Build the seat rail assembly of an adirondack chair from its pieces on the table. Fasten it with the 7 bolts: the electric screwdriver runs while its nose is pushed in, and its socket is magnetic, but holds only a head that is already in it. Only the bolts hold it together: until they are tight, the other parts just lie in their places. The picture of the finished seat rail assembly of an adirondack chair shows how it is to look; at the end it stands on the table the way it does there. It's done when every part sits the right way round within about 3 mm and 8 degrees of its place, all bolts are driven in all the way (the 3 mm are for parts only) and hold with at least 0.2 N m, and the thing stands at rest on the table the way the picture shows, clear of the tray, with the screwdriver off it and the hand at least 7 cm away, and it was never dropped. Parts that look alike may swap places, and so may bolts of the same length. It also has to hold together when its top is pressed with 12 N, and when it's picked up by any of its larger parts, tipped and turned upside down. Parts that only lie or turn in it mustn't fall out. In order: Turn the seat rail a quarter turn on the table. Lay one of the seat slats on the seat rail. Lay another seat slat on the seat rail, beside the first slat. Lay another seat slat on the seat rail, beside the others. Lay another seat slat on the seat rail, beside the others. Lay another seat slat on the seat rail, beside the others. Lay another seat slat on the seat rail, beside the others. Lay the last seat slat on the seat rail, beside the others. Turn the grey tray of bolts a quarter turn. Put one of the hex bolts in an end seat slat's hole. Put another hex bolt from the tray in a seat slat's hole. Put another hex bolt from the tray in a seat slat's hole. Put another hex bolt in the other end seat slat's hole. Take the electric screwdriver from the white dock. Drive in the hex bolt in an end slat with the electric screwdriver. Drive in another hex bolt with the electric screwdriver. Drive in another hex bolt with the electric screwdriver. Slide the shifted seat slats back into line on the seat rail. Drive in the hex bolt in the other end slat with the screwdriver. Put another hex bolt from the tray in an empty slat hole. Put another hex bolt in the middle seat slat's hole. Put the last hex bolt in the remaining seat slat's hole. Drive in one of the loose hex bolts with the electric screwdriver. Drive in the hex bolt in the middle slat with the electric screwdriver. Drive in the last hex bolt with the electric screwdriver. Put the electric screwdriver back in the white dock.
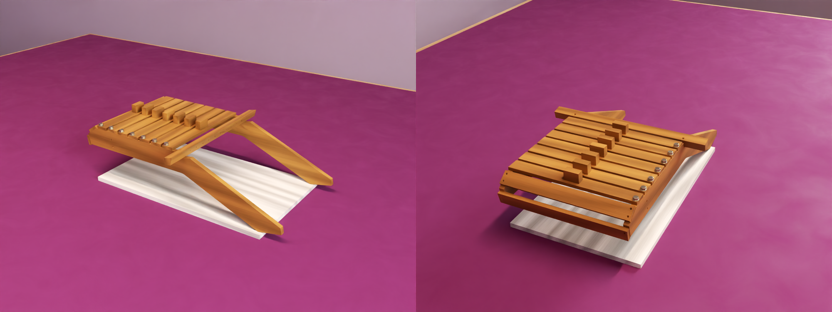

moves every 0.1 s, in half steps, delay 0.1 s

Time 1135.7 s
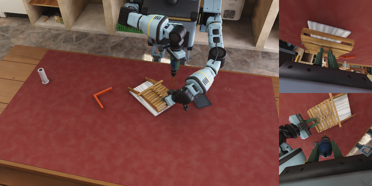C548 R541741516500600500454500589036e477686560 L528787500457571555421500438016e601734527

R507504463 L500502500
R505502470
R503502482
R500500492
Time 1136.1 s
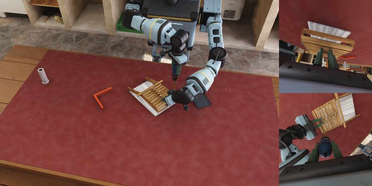C548 R542742509500600500454500589036e483689559 L528788500457571555421500438016e601734527

hold
hold
hold
hold
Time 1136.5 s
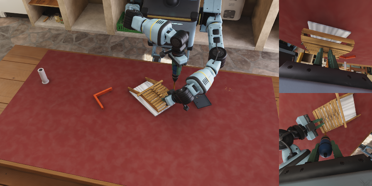C548 R542742508500600500454500589036e484690559 L528788500457571555421500438016e601734527

hold
hold
hold
hold
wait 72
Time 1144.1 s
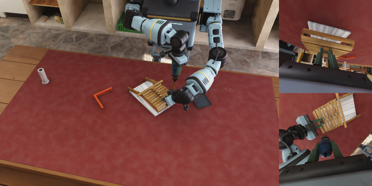C548 R542742508500600500454500589036e484690559 L528788500457571555421500438016e601734527

hold
hold
hold
hold
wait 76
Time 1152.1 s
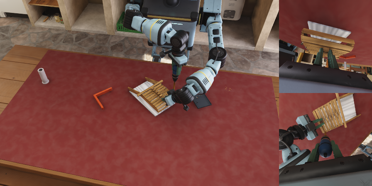C548 R542742508500600500454500589036e484690559 L528788500457571555421500438016e601734527

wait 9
L500502500
L499502502
L499504502
L499508502
L500512500
